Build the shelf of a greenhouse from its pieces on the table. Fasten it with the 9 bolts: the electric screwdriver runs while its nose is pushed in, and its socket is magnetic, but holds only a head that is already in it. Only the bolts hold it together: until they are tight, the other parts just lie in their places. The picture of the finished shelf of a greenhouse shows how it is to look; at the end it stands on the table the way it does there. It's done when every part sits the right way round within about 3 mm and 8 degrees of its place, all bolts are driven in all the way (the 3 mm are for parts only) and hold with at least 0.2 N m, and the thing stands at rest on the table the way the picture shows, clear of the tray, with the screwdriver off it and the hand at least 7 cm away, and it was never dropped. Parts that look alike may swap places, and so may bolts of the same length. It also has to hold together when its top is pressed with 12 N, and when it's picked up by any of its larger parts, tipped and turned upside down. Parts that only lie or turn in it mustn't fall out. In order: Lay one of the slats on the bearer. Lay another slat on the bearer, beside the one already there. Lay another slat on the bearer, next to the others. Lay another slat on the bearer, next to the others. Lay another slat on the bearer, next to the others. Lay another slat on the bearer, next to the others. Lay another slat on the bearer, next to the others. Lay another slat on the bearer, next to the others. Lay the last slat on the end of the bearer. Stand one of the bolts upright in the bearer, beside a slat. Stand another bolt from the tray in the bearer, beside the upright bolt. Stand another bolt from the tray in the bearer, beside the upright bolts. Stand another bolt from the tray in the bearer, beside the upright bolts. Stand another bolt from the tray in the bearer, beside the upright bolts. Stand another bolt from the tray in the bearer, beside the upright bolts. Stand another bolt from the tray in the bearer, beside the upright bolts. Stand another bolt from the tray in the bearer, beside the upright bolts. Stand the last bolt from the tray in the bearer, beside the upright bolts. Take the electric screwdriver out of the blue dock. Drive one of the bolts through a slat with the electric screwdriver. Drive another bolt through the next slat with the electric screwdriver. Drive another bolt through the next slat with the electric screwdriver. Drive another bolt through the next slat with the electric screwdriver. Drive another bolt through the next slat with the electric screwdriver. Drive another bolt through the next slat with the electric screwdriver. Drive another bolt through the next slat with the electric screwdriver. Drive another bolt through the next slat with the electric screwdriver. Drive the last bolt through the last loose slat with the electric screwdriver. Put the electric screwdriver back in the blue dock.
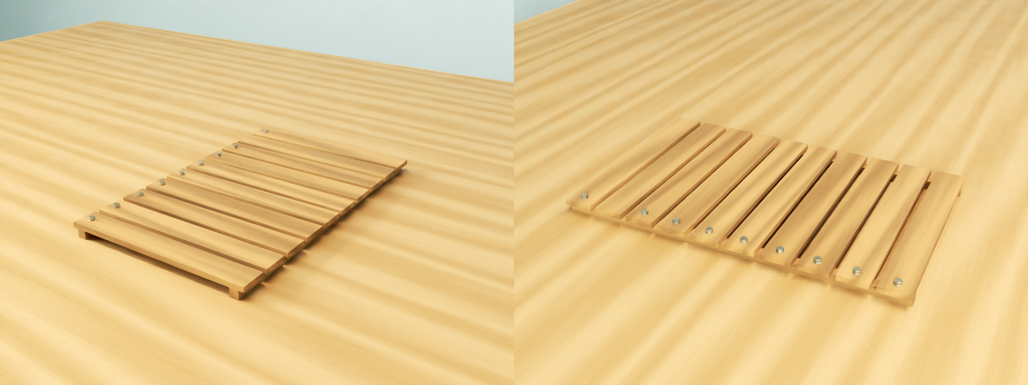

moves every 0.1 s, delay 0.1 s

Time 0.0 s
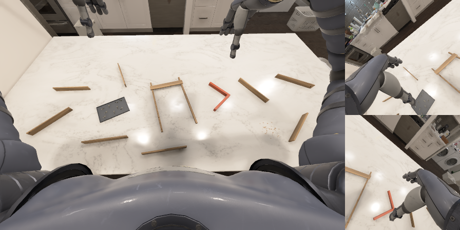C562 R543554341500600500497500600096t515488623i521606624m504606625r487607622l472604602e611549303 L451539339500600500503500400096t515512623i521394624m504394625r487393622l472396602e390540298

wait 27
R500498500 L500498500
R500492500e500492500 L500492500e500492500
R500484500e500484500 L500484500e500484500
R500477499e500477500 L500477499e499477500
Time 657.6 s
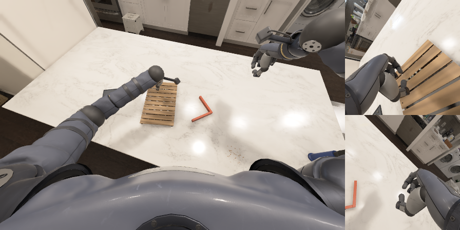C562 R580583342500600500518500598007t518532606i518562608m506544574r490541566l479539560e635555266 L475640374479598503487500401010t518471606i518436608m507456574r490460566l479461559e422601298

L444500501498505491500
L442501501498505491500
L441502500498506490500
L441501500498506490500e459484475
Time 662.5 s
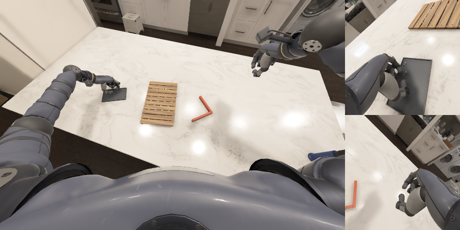C562 R580583342500600500518500598007t518532606i518562608m506544574r490541566l479539560e635555266 L407648369513599488432500426010t518471606i518435608m507456574r490460566l479461559e387590281

hold
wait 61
L500498501500499500500
L500495502500497500500t500497500i500503500
L499493505500491500500t500498499i500502499
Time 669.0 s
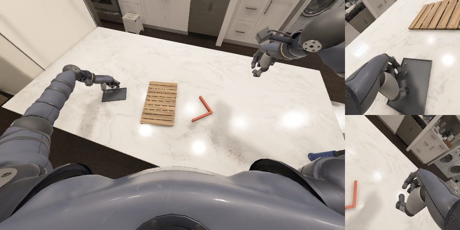C562 R580583342500600500518500598007t518532606i518562608m506544574r490541566l479539560e635555266 L408647369513598488433500426010t518471606i518435608m507456574r490460566l479461559e387590281

L498492509500484500500t500496498i500504498m500500498r500500498l500499498
L497494514500472500500t500494497i501506497m500500497r500500497l500500497e491496491
L497495519500462500500t500495498i501505498m500500497l501500497
L498497520500458500500t500496499m500500497r500500497l501500497e497502493
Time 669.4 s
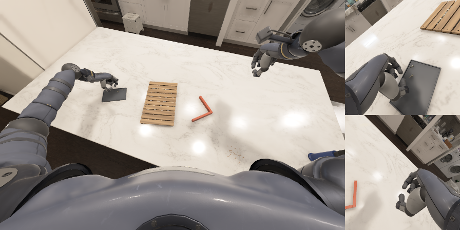C562 R580583342500600500518500598007t518532606i518562608m506544574r490541566l479539560e635555266 L407644374516598492459499409002t518465604i518441606m507456571r490459564l479461557e384589277

L498499520501457500500t499503503i499497503m499500503r500500502l500500502e505510498
L498500520501457500500t500504503m500501504r500500502
L497499521500456500500t500504502i499497502
L499500517500454501500m500500501r500500502l500500502
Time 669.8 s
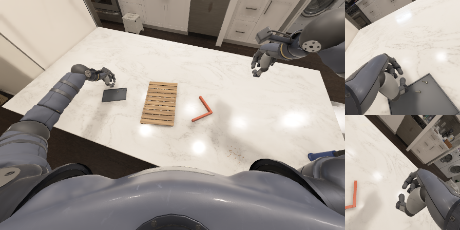C562 R580583342500600500518500598007t518532606i518562608m506544574r490541566l479539560e635555266 L405644383518598503520499402003t517466606i518439608m506457573r490460564l479461558e388593279

L501500510500452501500
L504500499500452501500
L506500489500454501500
L508500482500455501500
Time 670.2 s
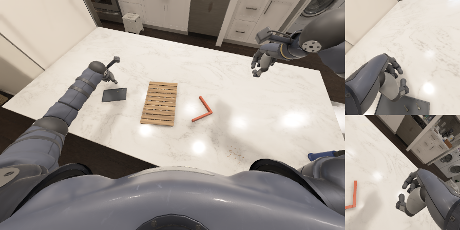C562 R580583342500600500518500598007t518532606i518562608m506544574r490541566l479539560e635555266 L406644386513598512572499431005t518467606i518438608m506457574r490460566l479461560e396597284

L509500479499455501500
L510501477499455501500e532507517
L510501477499455501500
L508502478498456500500
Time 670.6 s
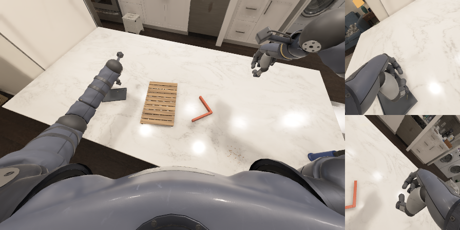C562 R580583342500600500518500598007t518532606i518562608m506544574r490541566l479539560e635555266 L409644378503598518599500489005t518467606i518438608m506457574r490460566l479461560e408602290

L508502479498457500500e529497519
L509503484499466500500e508483520
L507503489499477500500e489472518
L502503490498483500500e486471515
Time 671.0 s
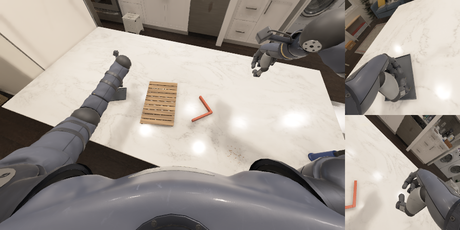C562 R580583342500600500518500598007t518532606i518562608m506544574r490541566l479539560e635555266 L412644371492598517589499545005t518467606i518438608m506457574r490460566l479461560e417600297

L501504491498486499500e493480511
L502504494499491499500
L502503497499496499500
hold
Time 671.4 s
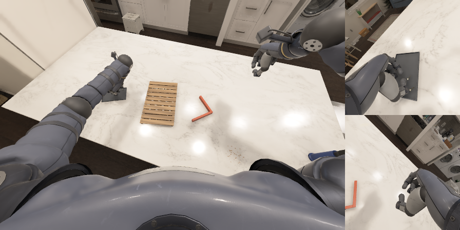C562 R580582342500600500518500598007t518532606i518562608m506544574r490541566l479539560e635555266 L413646367489598514578500562005t518467606i518438608m506457574r490460566l479461560e414592301

hold
hold
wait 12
L500501500
L498504503500499500500
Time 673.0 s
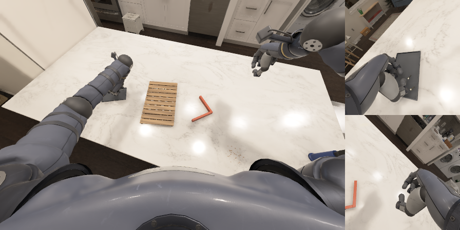C562 R580582342500600500518500598007t518532606i518562608m506544574r490541566l479539560e635555266 L413646367489599514578500563005t518467606i518438608m506457574r490460566l479461560e414592301

L495507505500498500500
L495510506500498500500
L496513506
L497511504
